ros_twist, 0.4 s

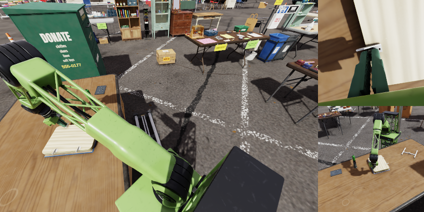R 879 271 37, -16 -21 -96, -79 61 0, 6. Base. Camera -2 138 790, 51 -49 -71, -70 -72 0

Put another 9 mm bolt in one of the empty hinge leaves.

twist: {linear: {x: 0.000, y: -0.001, z: 0.000}, angular: {x: 0.00, y: 0.00, z: 0.00}}
gripper: {position: 0.020}
cmd_vel: {linear: {x: 0.000, y: 0.000}, angular: {z: 0.000}}
